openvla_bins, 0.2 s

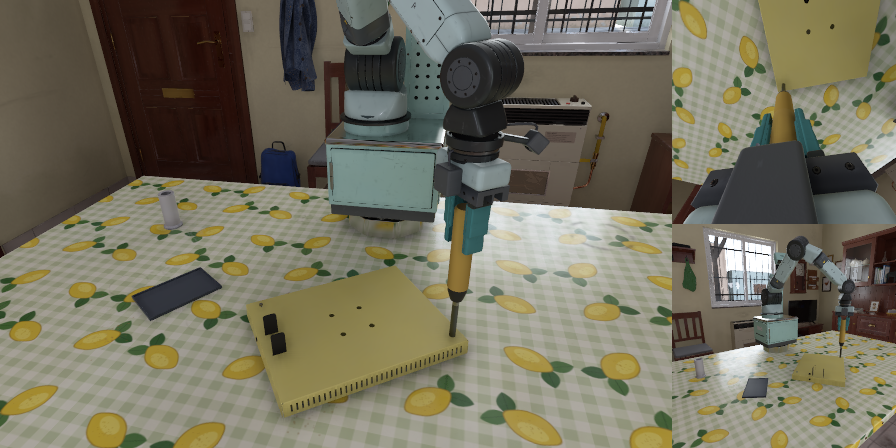R 180 20 621, 4 88 47, -38 -42 83, 31. Camera 1282, -4 -88 -46

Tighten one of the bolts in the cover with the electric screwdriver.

128 122 125 128 128 128 0
